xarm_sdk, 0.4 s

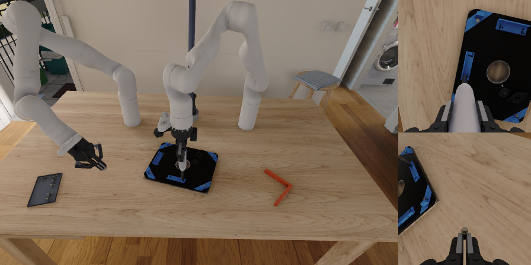R 485 -343 106, 6 57 -82, 61 -67 -42, 3. L 489 -16 188, 0 0 -100, -100 6 0, 30. Camera 1072 28 783, -77 2 -64, 0 100 4
right.set_servo_cartesian([485.0, -343.1, 105.9, -153.0, -22.6, 31.4])
right.set_gripper_position(27)
left.set_servo_cartesian([489.1, -15.5, 187.9, 179.8, 0.0, -93.2])
left.set_gripper_position(294)

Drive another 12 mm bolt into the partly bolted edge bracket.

right.set_servo_cartesian([482.6, -306.5, 108.2, -156.8, -33.7, 46.6])
right.set_gripper_position(0)
left.set_servo_cartesian([488.4, -15.8, 181.3, 179.8, -0.1, -93.2])
left.set_gripper_position(2)
